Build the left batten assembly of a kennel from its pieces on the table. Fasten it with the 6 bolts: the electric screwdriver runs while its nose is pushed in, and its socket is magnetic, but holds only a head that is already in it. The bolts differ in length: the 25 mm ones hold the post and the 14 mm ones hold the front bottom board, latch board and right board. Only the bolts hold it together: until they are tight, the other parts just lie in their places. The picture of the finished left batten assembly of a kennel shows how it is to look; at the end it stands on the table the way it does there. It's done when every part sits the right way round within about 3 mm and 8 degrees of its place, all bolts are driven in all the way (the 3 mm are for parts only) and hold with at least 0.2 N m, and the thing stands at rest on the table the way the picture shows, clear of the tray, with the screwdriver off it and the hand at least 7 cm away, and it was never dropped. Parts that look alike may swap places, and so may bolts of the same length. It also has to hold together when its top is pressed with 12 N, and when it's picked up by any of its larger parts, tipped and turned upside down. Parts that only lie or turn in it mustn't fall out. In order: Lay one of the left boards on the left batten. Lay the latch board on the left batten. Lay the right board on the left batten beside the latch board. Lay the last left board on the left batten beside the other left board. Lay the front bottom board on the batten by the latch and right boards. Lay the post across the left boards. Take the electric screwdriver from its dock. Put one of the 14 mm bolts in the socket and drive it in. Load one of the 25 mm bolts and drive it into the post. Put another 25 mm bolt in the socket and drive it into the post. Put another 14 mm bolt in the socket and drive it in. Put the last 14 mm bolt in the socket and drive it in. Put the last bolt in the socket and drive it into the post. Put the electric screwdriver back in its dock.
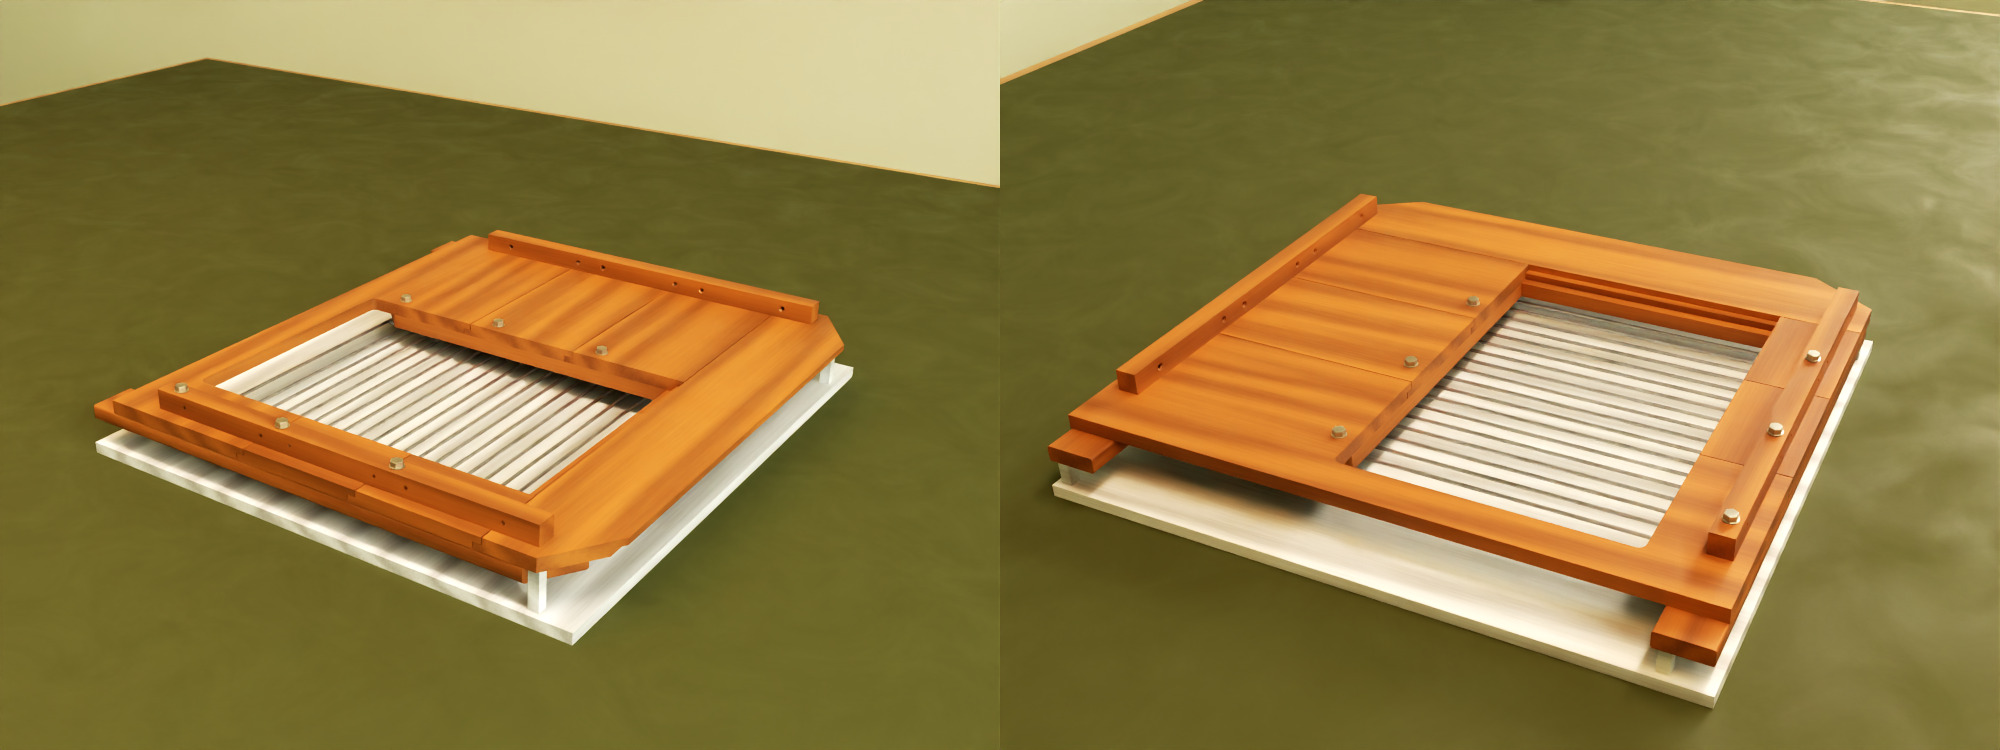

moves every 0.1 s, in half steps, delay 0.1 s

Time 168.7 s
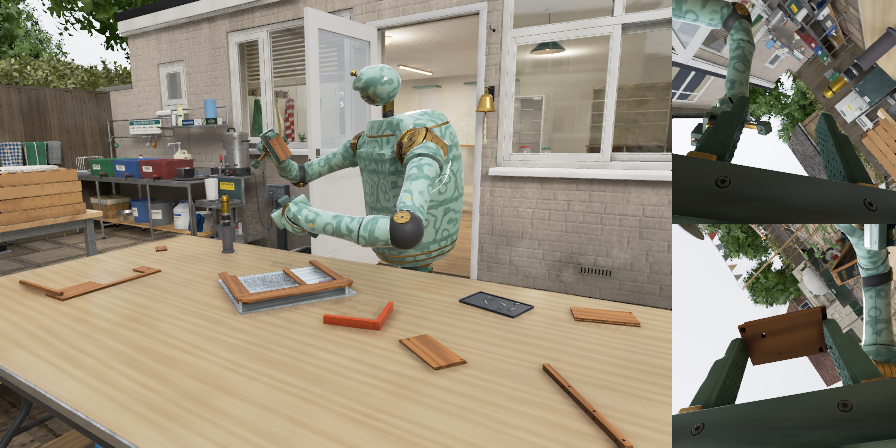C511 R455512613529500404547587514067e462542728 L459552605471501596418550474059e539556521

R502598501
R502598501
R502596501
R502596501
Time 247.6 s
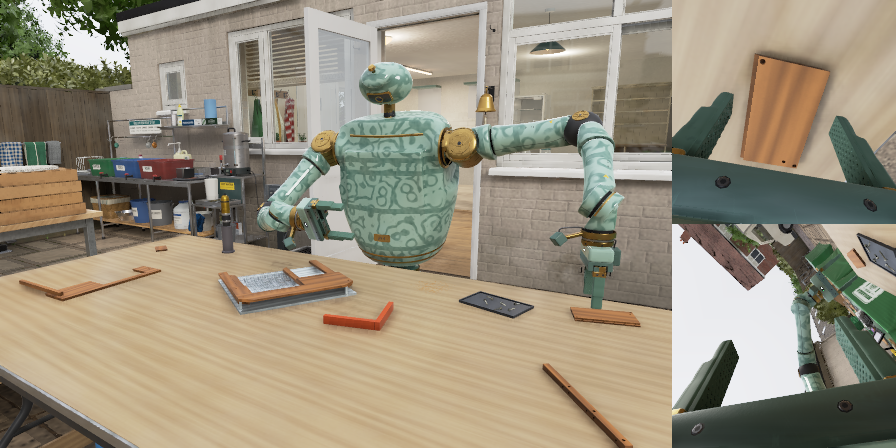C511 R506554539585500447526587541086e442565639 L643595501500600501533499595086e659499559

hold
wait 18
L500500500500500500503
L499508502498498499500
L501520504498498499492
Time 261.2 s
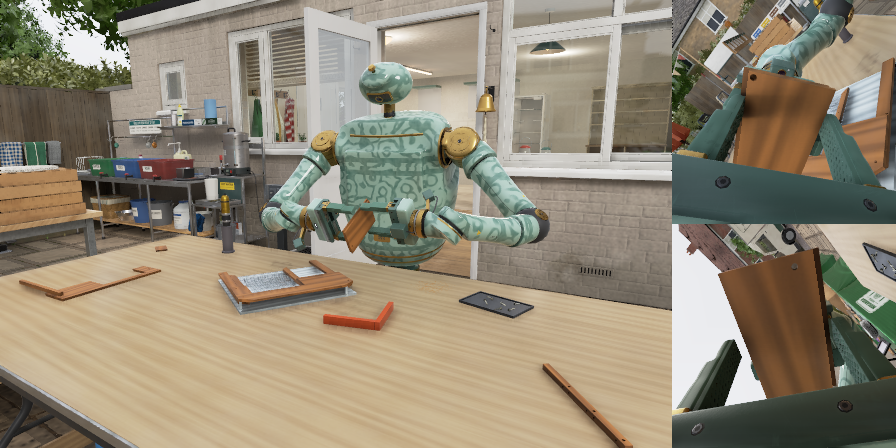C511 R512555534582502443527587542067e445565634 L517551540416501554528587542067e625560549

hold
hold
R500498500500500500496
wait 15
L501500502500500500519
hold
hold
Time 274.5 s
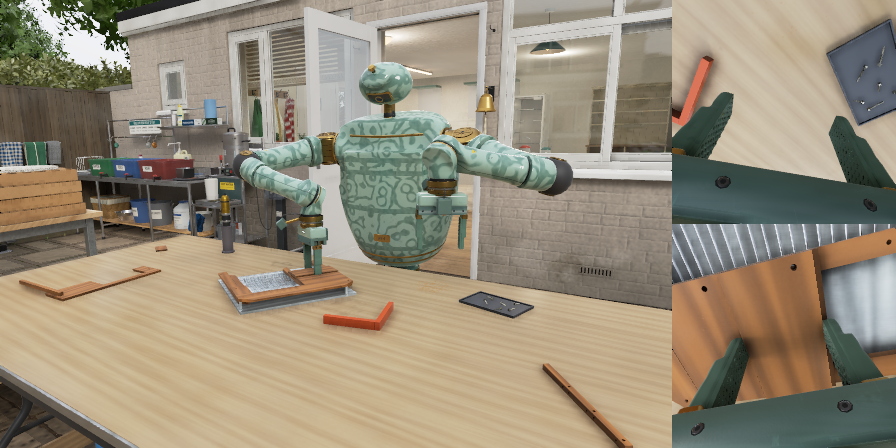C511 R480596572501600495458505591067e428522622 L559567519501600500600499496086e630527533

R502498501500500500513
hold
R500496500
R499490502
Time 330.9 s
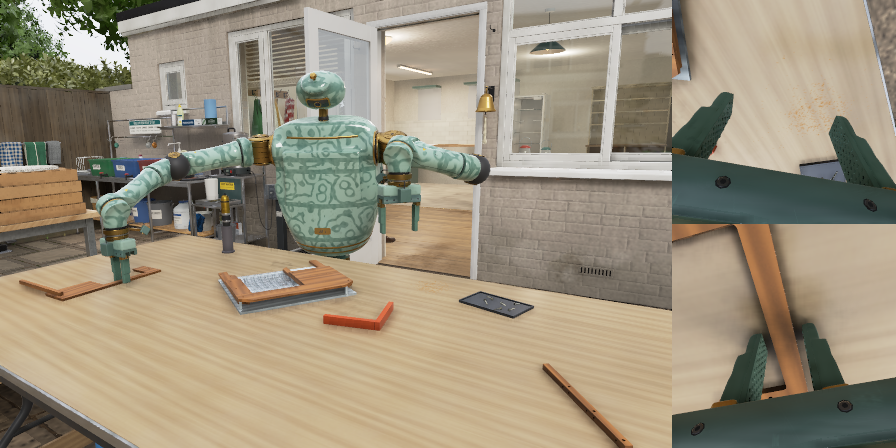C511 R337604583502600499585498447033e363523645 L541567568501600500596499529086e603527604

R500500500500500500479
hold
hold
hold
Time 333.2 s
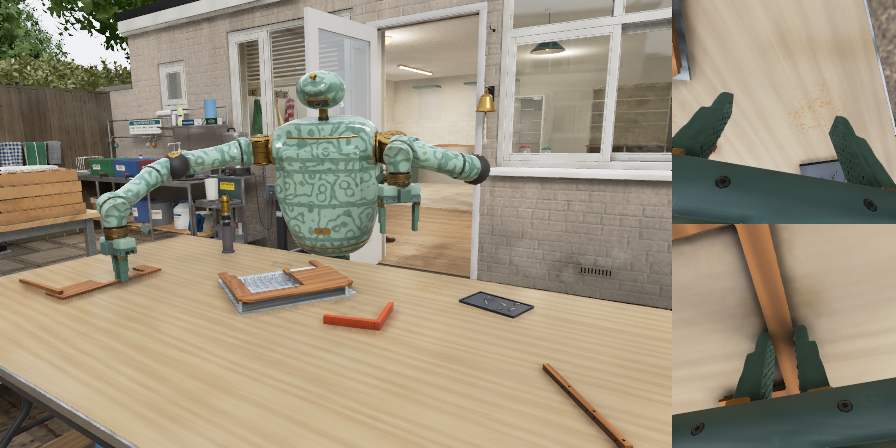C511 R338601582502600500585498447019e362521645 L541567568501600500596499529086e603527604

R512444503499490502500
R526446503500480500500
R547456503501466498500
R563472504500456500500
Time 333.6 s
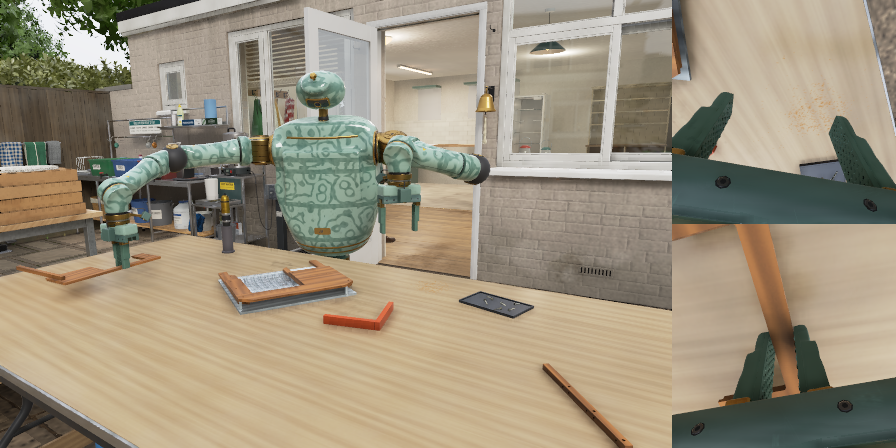C511 R341590583501600499590499456019e359514650 L541567568501600500596499529086e603527604

R580484504500446500500
R590492505500440500500
R595494504500436500500
R595494504501436498500e504484495
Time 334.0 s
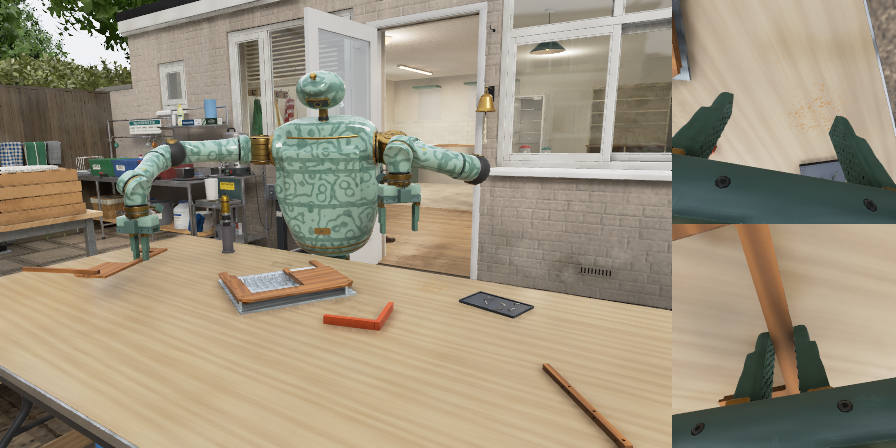C511 R358587584500600499600500495019e358511653 L541567568501600500596499529086e603527604

R595492504501436498500
R592492506500436500500
R592496506500436500500
R593494502500436500500
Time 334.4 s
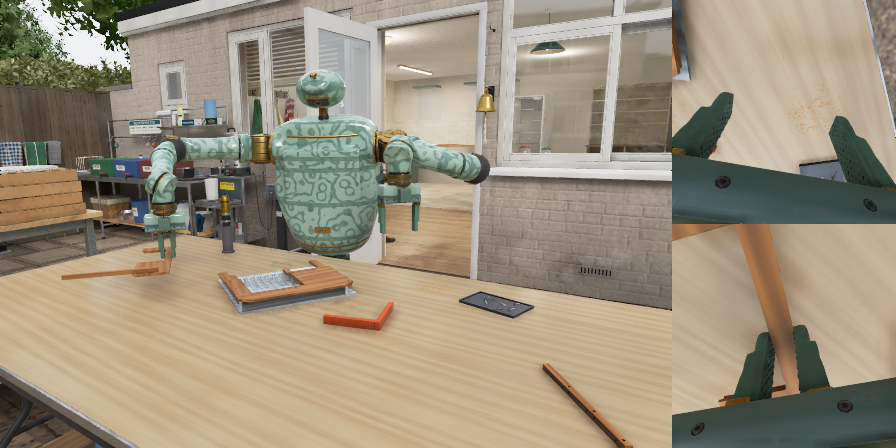C511 R377586585500600500591500542019e359509650 L541567568501600500596499529086e603527604

R593494504500436500500
R592494506500436500500
R593496504501436498500
R593496502501436498500
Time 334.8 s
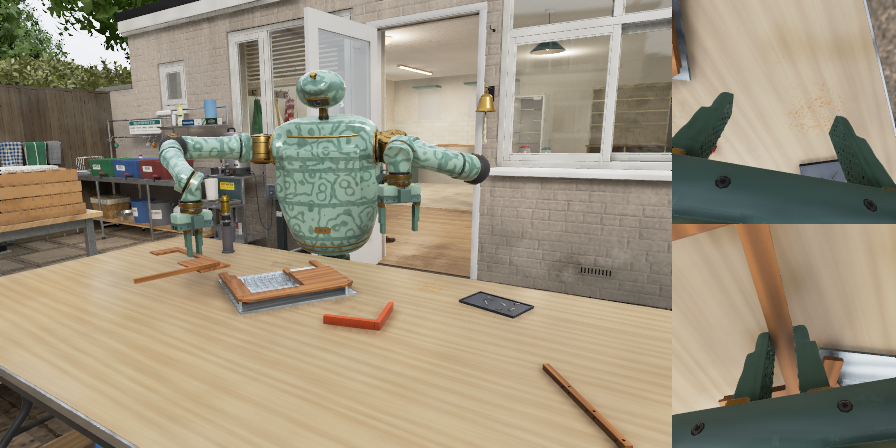C511 R396585585500600500562500579019e363507643 L541567568501600500596499529086e603527604

R594494500500436500500
R593492502500436500500
R593492504500436500500
R591494503499438498500
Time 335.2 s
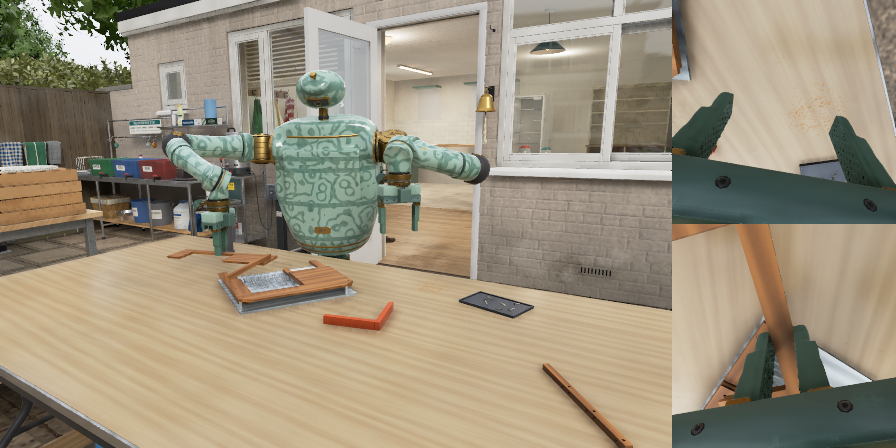C511 R416585585499600501519499598019e371505633 L541567568501600500596499529086e603527604

R590496505499438498500e545488452
R586498506500440500500
R576508505500450500500
R562518503501460498500
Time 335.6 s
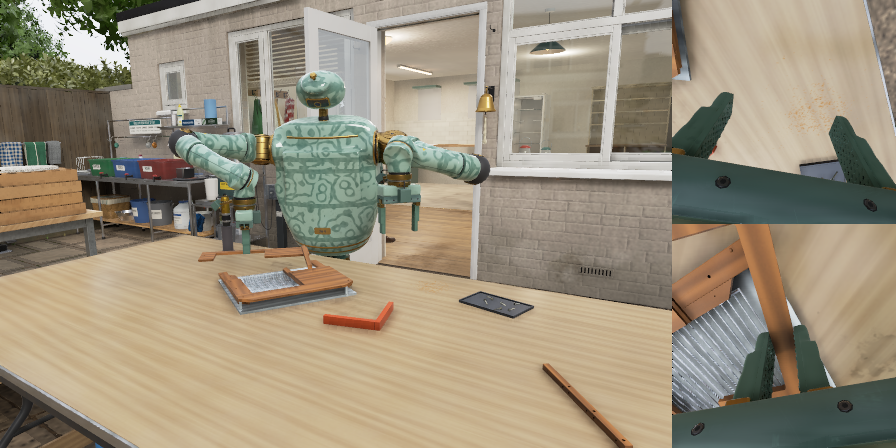C511 R435584586499600500474499597019e381503624 L541567568501600500596499529086e603527604

R539528503501474498500
R520532504498486499500
R508530502498494499500
R504522501
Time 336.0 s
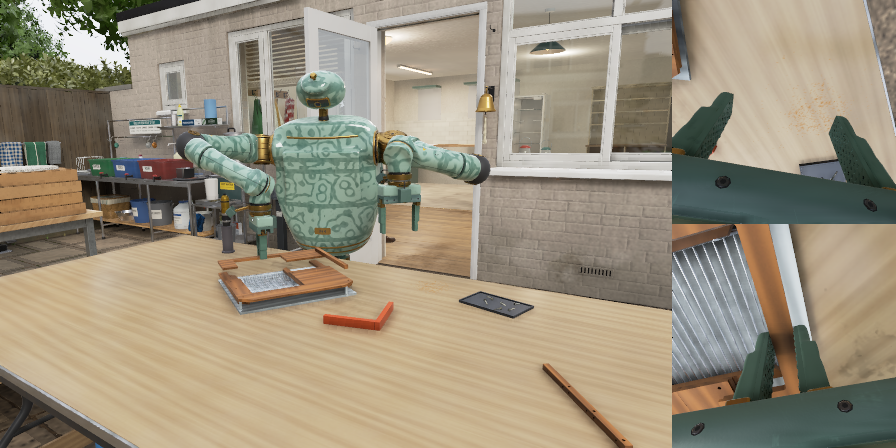C511 R442591587499600500458500591019e385507620 L541567568501600500596499529086e603527604

R500510500
hold
hold
hold
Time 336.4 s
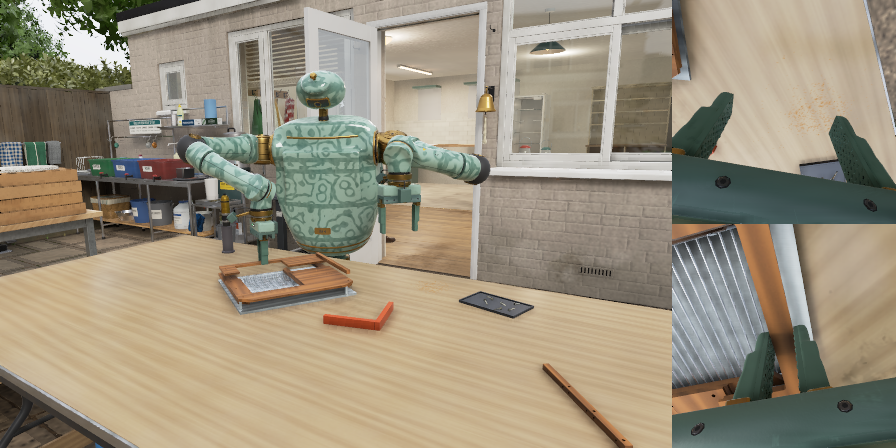C511 R442593587499600500458500591019e386508620 L541567568501600500596499529086e603527604

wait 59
R499504502
R498508501502500501500
R496512501
R498510499
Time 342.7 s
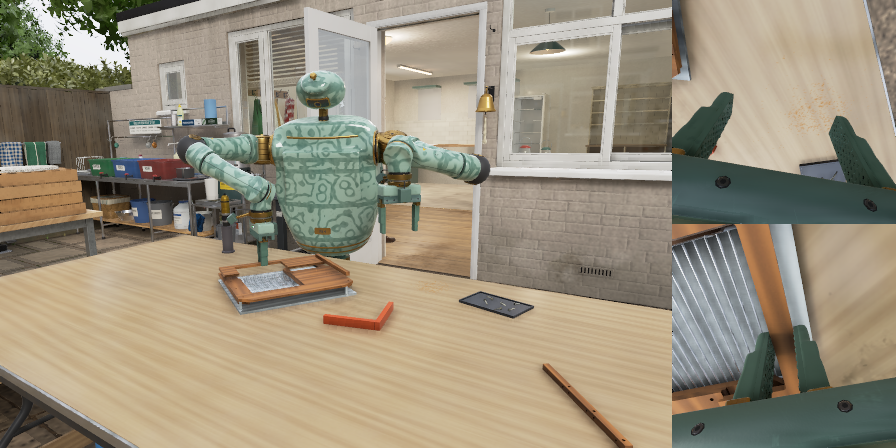C511 R442594587499600501458498591019e386509620 L541567568501600500596499529086e603527604

R500510500
R500508500
R499504502
R499502502
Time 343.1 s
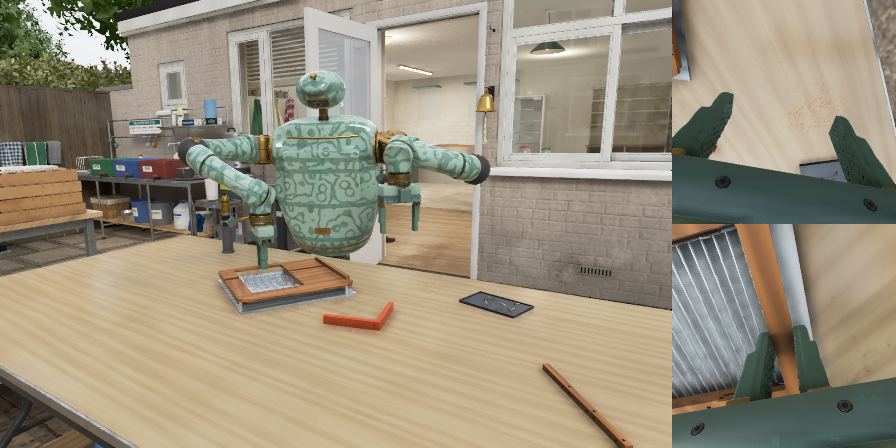C511 R442596587499600501458499591019e386510619 L541567568501600500596499529086e603527604

R502502501
R502500499
R502500501
R499502502
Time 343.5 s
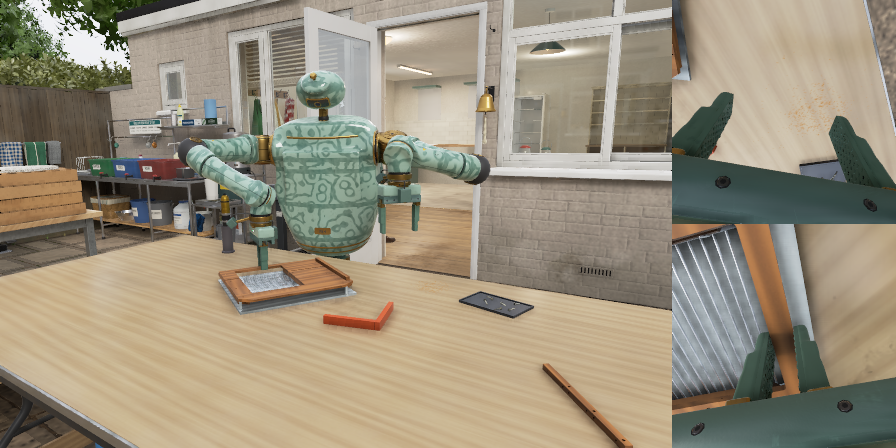C511 R442597586499600501458499591019e386511619 L541567568501600500596499529086e603527604

R499502502
hold
hold
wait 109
R500500500500500500515
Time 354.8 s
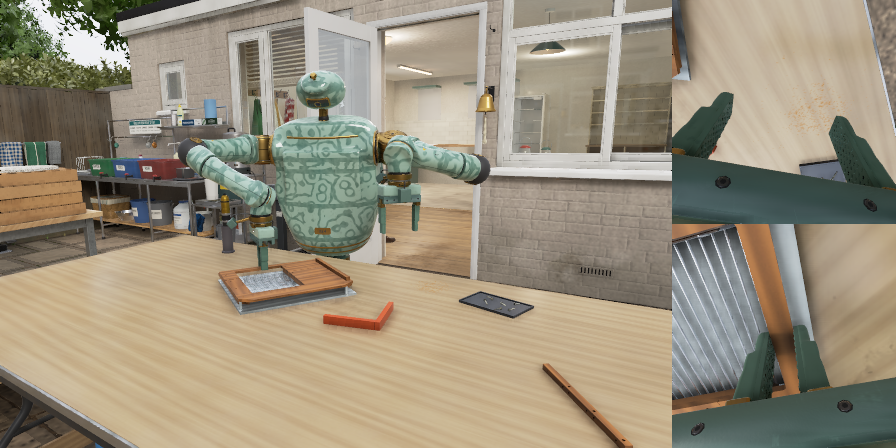C511 R442597587499600501458499591019e386511619 L541567568501600500596499529086e603527604

hold
hold
R499494502
R499484502
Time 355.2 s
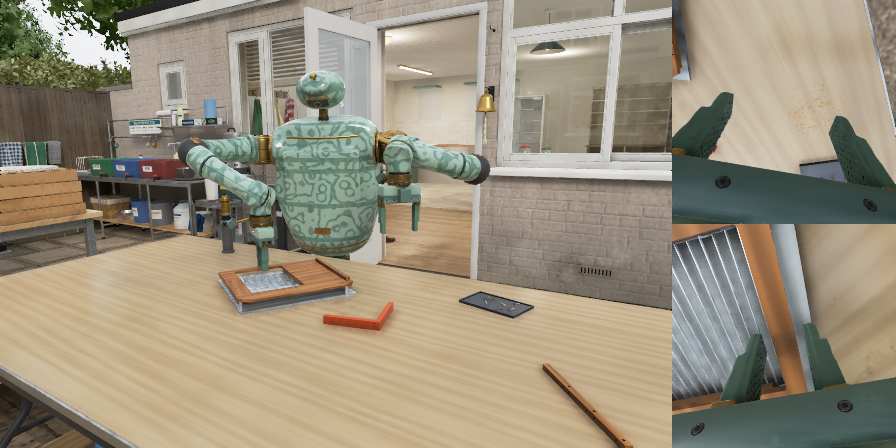C511 R442597586499600501458499591034e386511619 L541567568501600500596499529086e603527604

R499468502
R498454499500502500500
R488448499500510500500
R475448499500520500500
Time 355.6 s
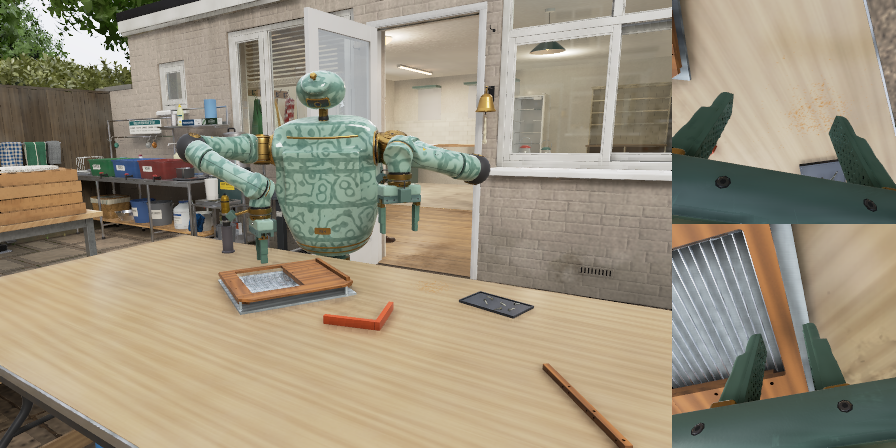C511 R441589586499600501461499592034e384506621 L541567568501600500596499529086e603527604

R459462499500532500500
R443478496500544500500
R430492497500554500500
R420498498499560502500
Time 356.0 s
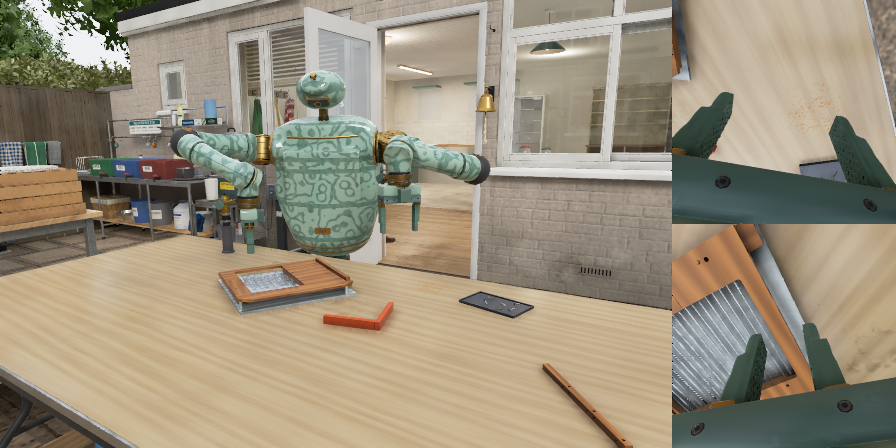C511 R430583586500600501490499599034e377503628 L541567568501600500596499529086e603527604

R418500497499564502500
R420500498499564502500
R420500498500564500500
R420502496500562500500
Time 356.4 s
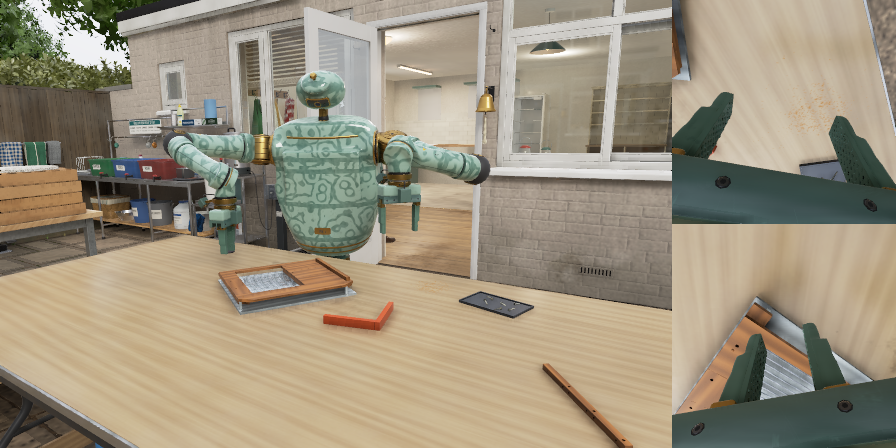C511 R412583585500600501536499593034e368505637 L541567568501600500596499529086e603527604

R419502493499562502500
R419504493499562502500
R417502493498564501500
R417502493498564501500
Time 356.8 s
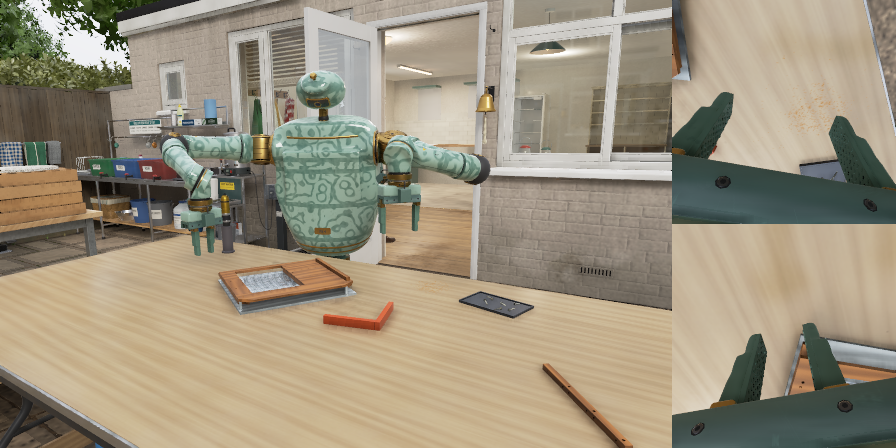C511 R395584583500600500574500567034e363507644 L541567568501600500596499529086e603527604

R417500493499562502500
R418500495500562500500
R418500497500562500500
R416502497499562502500
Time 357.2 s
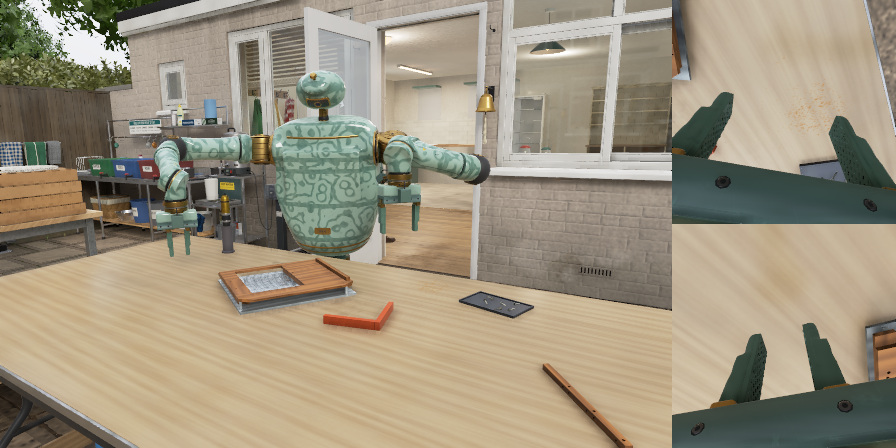C511 R378584582501600500596499528034e360509649 L541567568501600500596499529086e603527604

R416502497499564502500e495502511
R418504497499564502500
R416504495498564501500
R416504495498562499500
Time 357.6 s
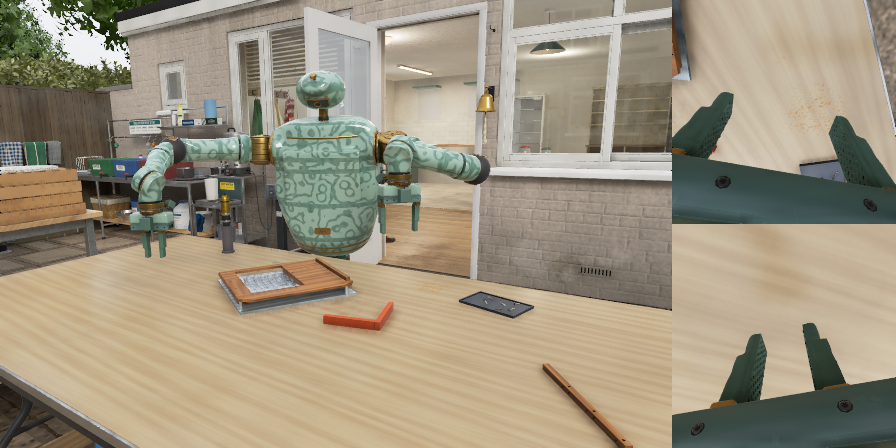C511 R360585581500600500598500481034e359510650 L541567568501600500596499529086e603527604

R424502497500558500500
R437498496499550502503
R451498496499538502500
R465498498499526502496
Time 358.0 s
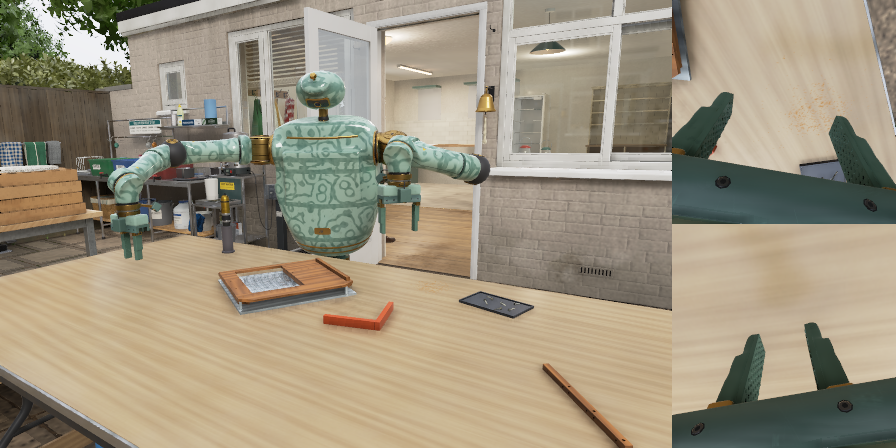C511 R346586580501600500585499447037e360512649 L541567568501600500596499529086e603527604

R482498499499514502500
R494498500
hold
hold
hold
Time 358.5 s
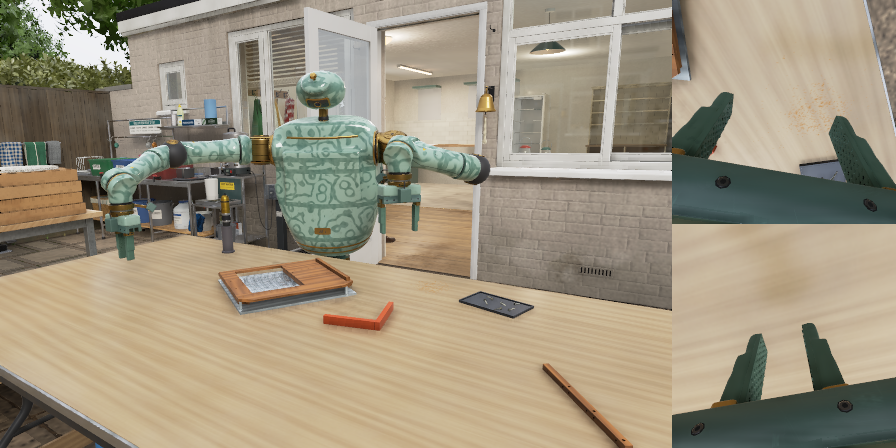C511 R344585580500600499581500442033e360513648 L541567568501600500596499529086e603527604

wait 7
B501502501
B504507504
B507512508
B510517512
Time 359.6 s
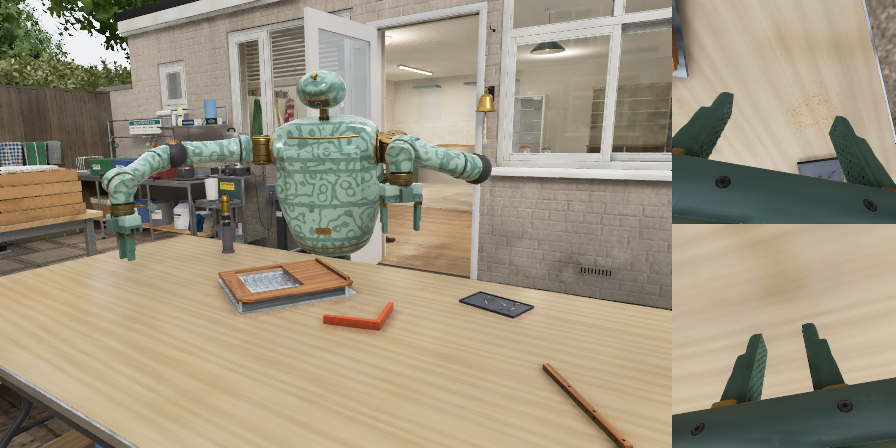C511 R347586576500600499582500443033e363513645 L545567567501600500595499530086e607527603

B512522515
B515527517
B517531520
B519535523
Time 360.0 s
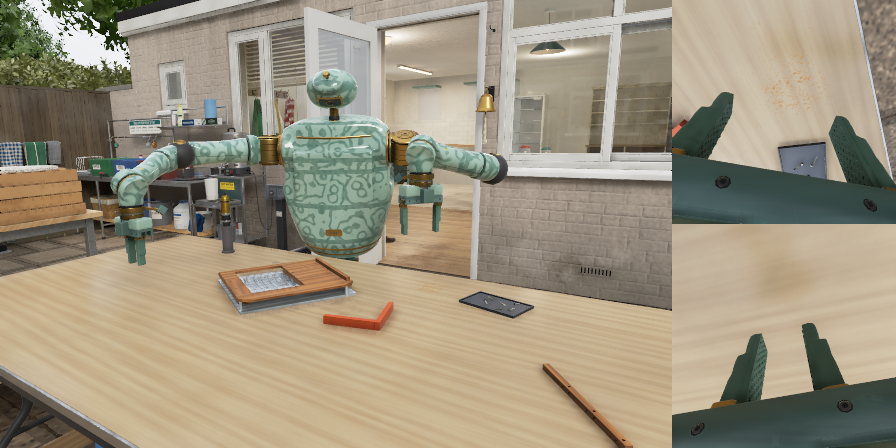C511 R363586561500600499585500447033e375513630 L560567561501600500594499535086e620527601

B521538525
B523541526
B523543527
B524544528
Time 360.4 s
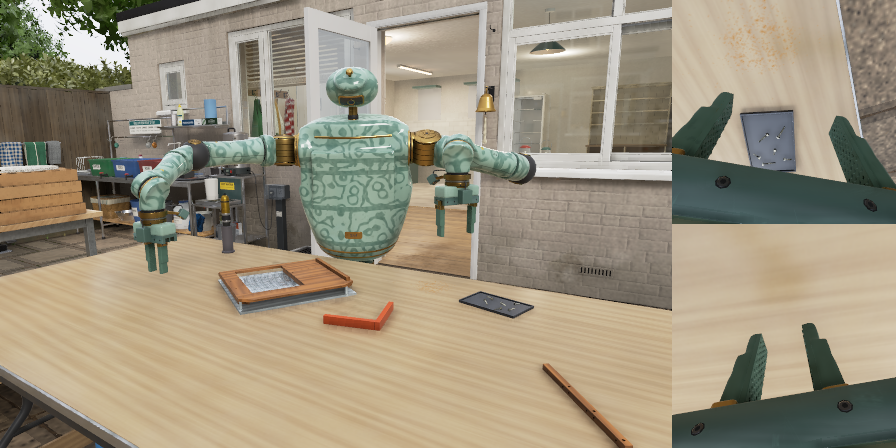C511 R387586539500600499588500453033e395513609 L584567554501600500591499542086e641527598

R499498502 B524545529
B524545529
B524544529
B524543528
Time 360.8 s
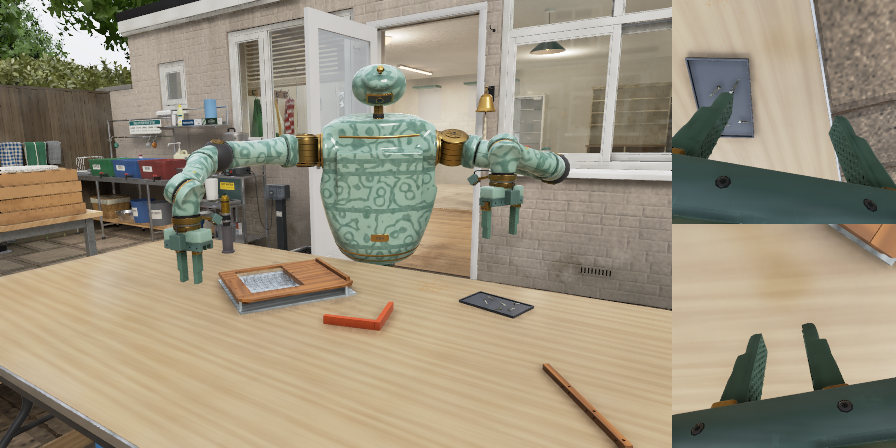C511 R417586516500600499592500461033e418513587 L612567548501600500587499549086e665527597

B522541526
B521538525
B519535523
B517531520
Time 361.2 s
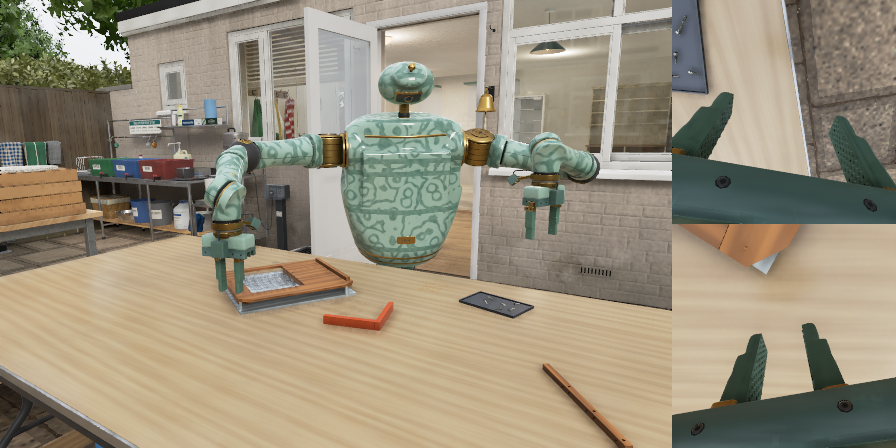C511 R444585499500600499595500468033e440513569 L637567545500600500583499556086e685527598

B515527517
B513522514
B510517511
B506512508
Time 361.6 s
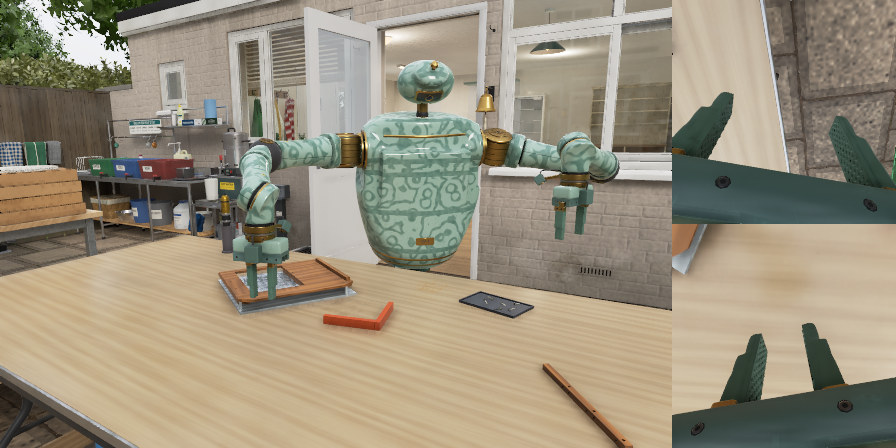C511 R461586490500600499596500472033e454513560 L651567544500600500581499559086e698527599

B503506504
B502502502
B502502502
B504503503
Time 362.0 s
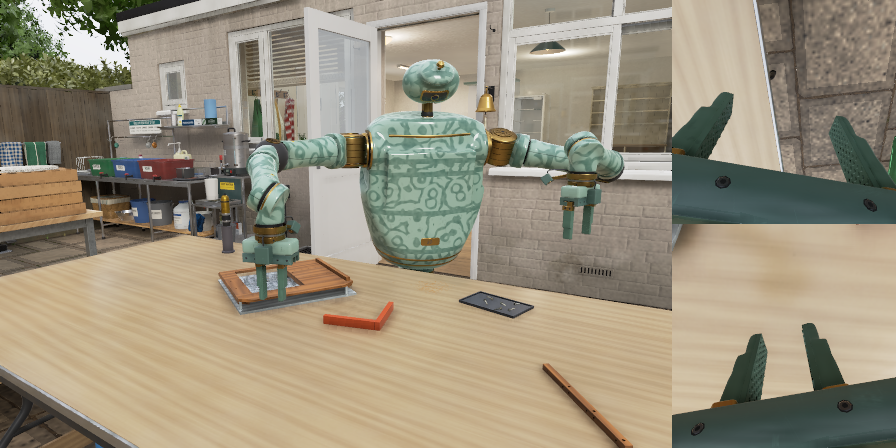C511 R464586488500600499596500473033e457513558 L654567544501600500580499560086e700527599

B506505504
B508507506
B510509508
B513511510
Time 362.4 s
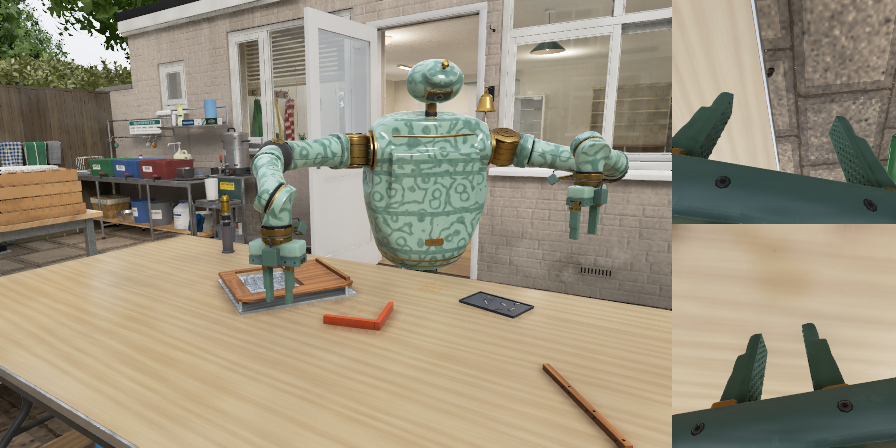C511 R470586483500600499597500474033e461513553 L659567543501600500579499561086e704527598

B515512511
B516514512
B518515513
B520517515
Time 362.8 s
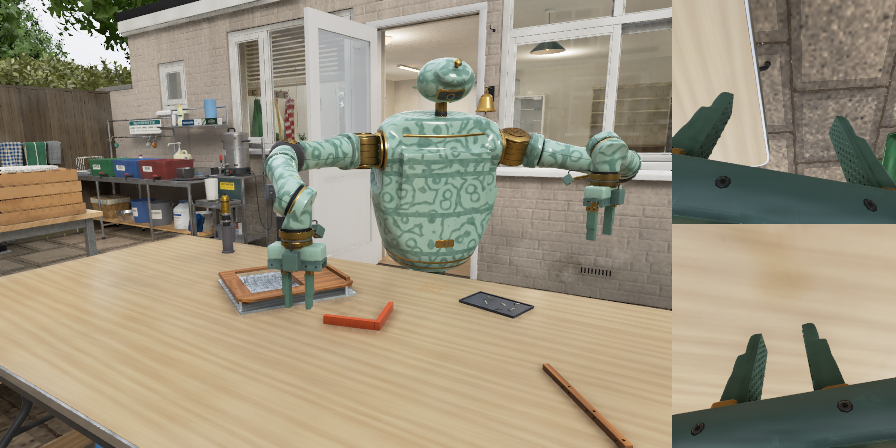C511 R482586474500600499597500478033e471513543 L669567540501600500577499564086e712527597

B521518516
B522519517
B524520518
B524521519
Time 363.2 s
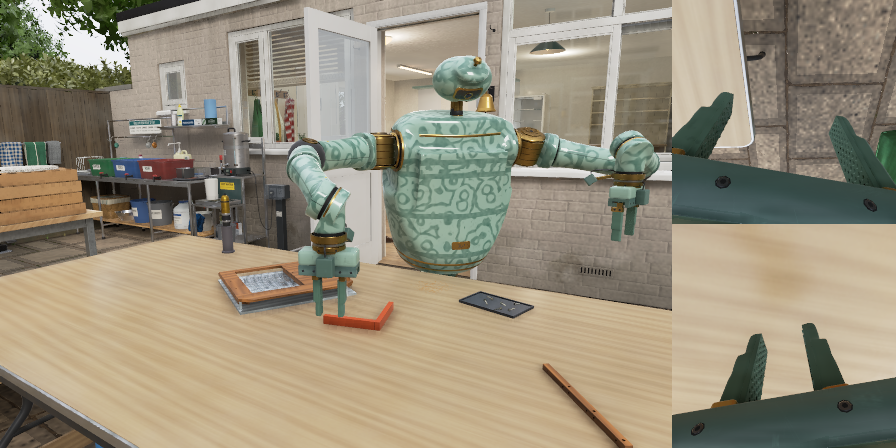C511 R500585462500600499598500483033e485513530 L683567537501600500574499568086e723527596

B525522519
B526523519
B526523520
B526523520
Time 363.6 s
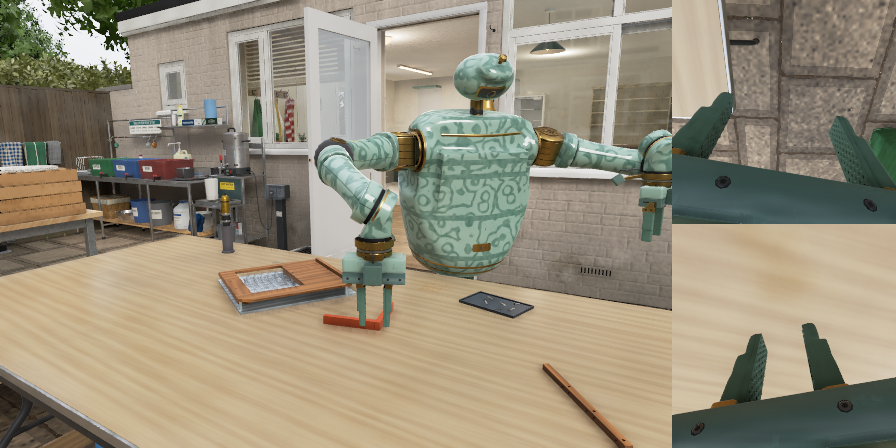C511 R521586449500600499599500488033e503513517 L700567534501600501570499572086e737527596

B526523520
B526522520
B526522520
B525522519
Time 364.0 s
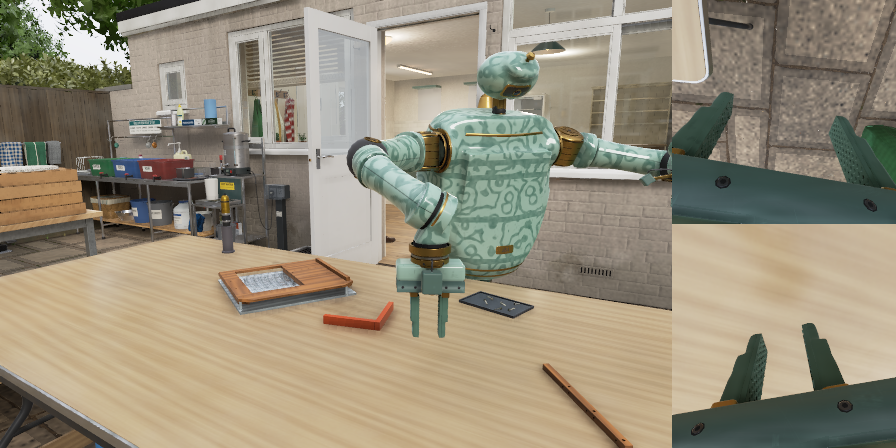C511 R544586437500600499600500494033e521513503 L717567532501600501565499576086e750527596

B524521518
B524520518
B523519517
B521518516
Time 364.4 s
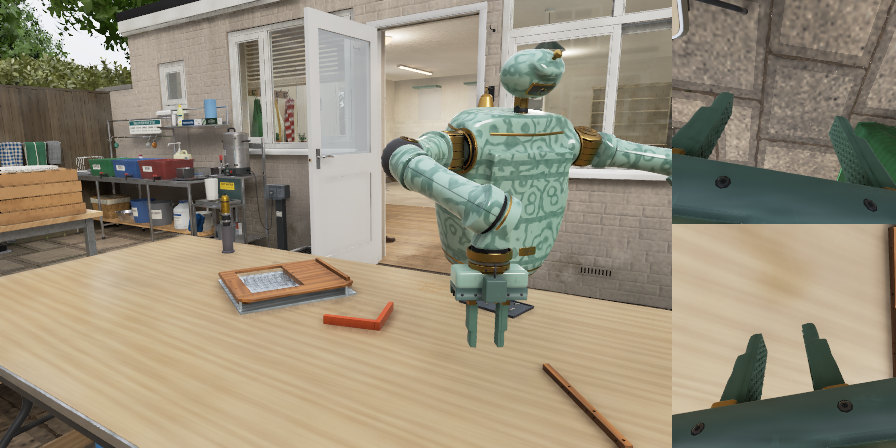C511 R564586427500600499600500499033e538513492 L732567532500600501561499579086e762527597

B520517515
B518516514
B517515512
B515513511
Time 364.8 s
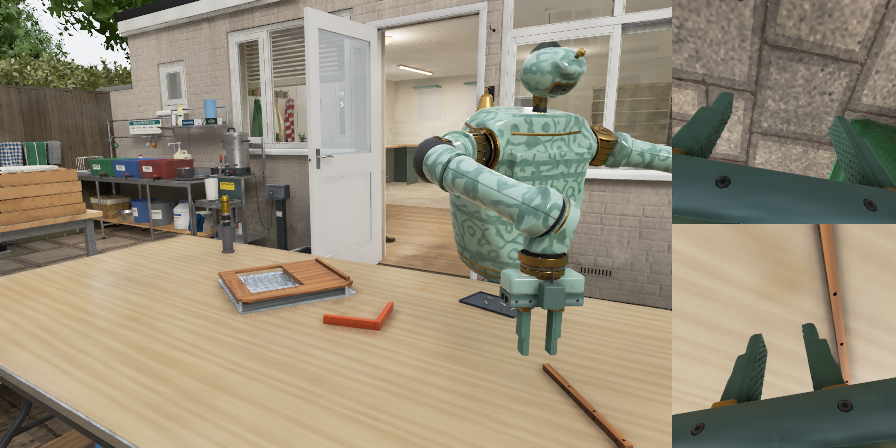C511 R581586420500600499600500503033e552513485 L745567532500600501558499581086e772527598

B513511510
B510509508
B508507506
B507506505
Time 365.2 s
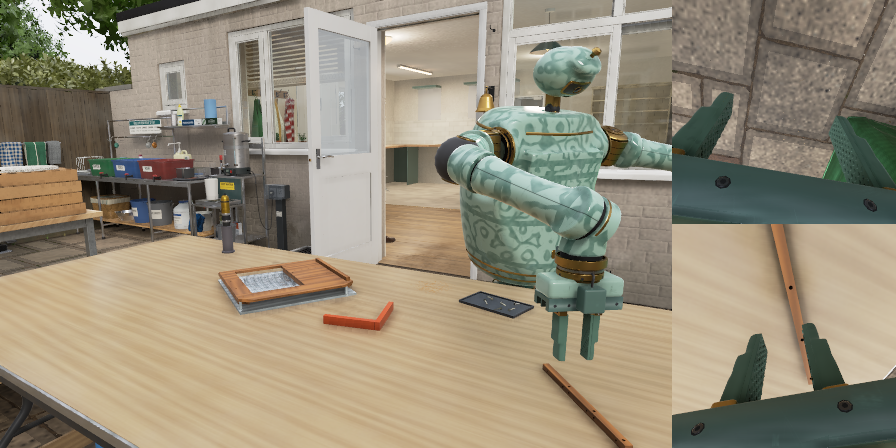C511 R592585417500600499600500506033e561513480 L752567532500600501556499583086e777527599

B505504504
hold
hold
hold
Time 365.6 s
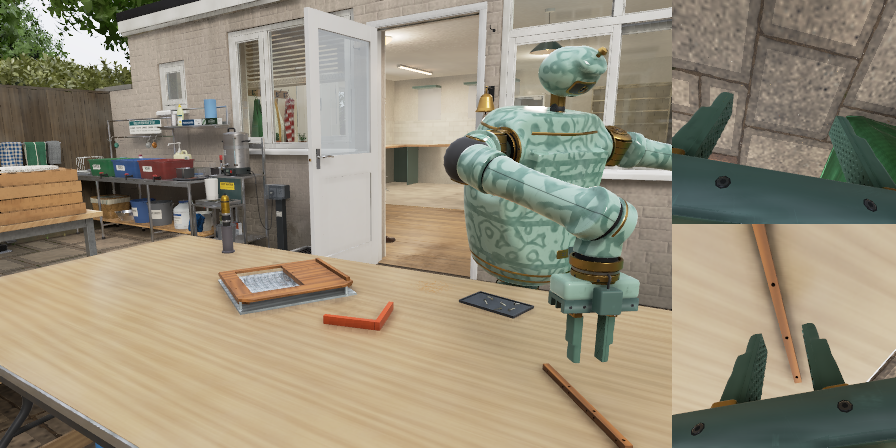C511 R594586416500600499600500507033e563513479 L754567532500600501555499583086e779527600

hold
hold
hold
hold
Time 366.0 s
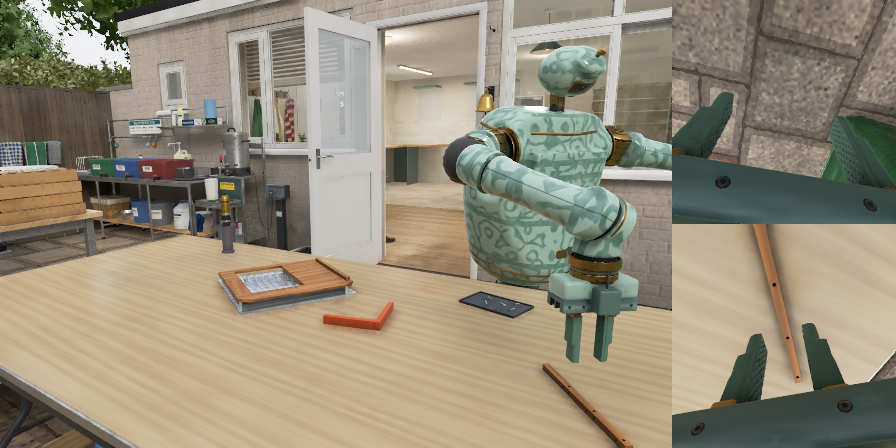C511 R594586416500600499600500507033e563513479 L754567532500600501555499583086e779527600

hold
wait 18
R500500500
R498508499
R498518499
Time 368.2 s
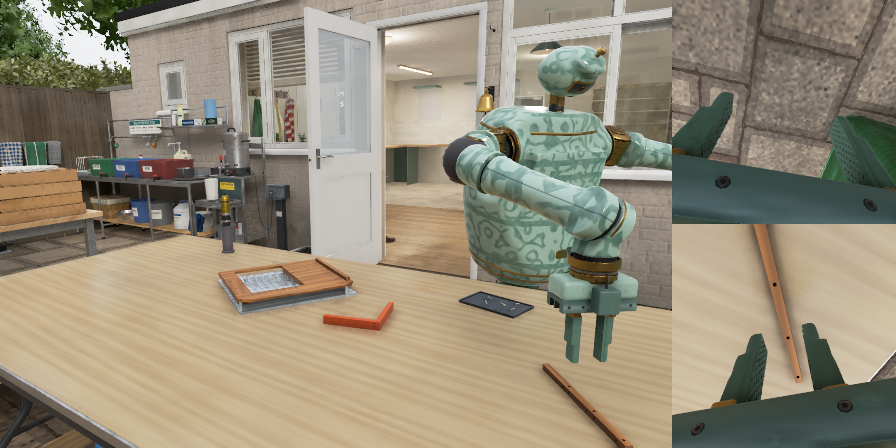C511 R594586416500600499600500507033e563513479 L754567532500600501555499583086e779527600

R498528499
R498530499
R498530499
R496526501
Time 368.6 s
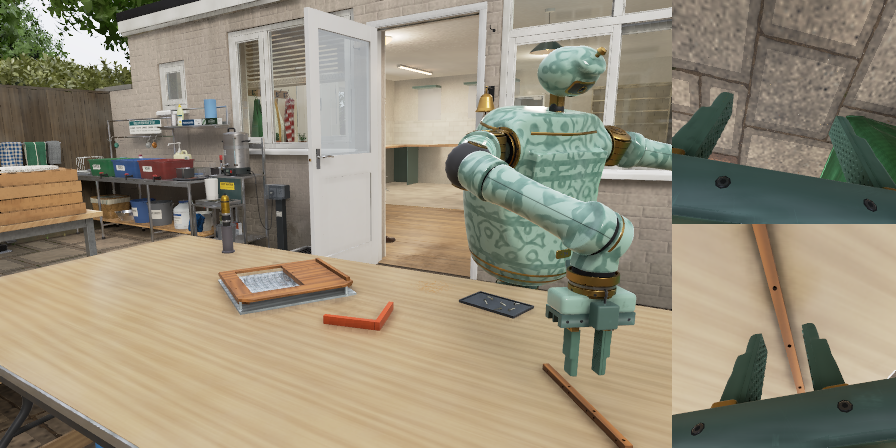C511 R593592415500600500600500507033e565516478 L754567532500600501555499583086e779527600

R496516501
R498506501
hold
hold
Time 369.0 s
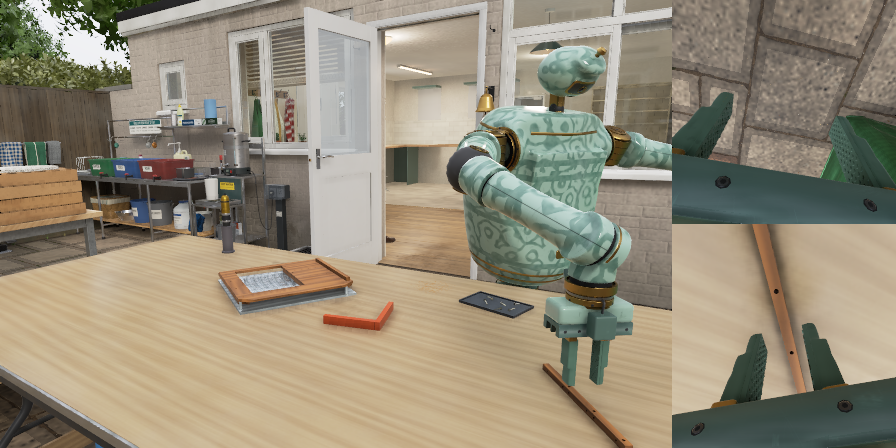C511 R593595415500600499600500507033e565517478 L754567532500600501555499583086e779527600

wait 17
R500502500500502500495
R502512501
R502524501501500498496
R500534500
